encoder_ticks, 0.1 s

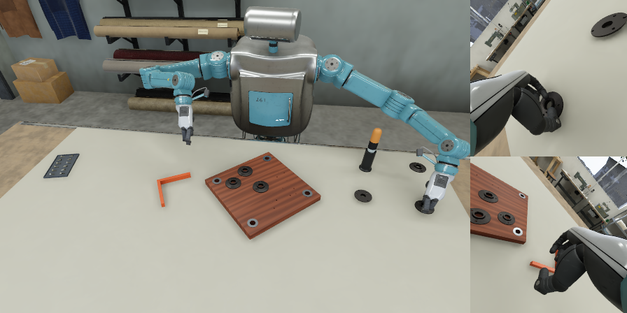R joints 84 74 -57 132 67 -78 47, 495 -279 903, 0 0 -100, 99 17 0, 23, tips 16 20 106, 17 73 108, 6 44 74. L joints 61 64 -34 54 92 -63 -45, 580 574 760, -2 1 -100, -94 34 2, 13, tips 17 -28 106, 18 -67 107, 6 -44 63. Torso joints 160. Base. Camera 1351 72 1550, -76 -16 -63, -18 98 -3
3008,2887,1402,3547,2815,1165,2579,23,16,20,106,17,73,108,6,44,74,2740,2775,1658,2657,3091,1329,1532,13,17,-28,106,18,-67,107,6,-44,63,160,0,0,2048

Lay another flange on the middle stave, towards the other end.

3008,2887,1402,3547,2815,1165,2579,23,16,21,106,17,74,108,6,44,73,2741,2776,1658,2659,3090,1327,1533,0,18,-33,105,18,-62,106,6,-45,63,160,0,0,2048
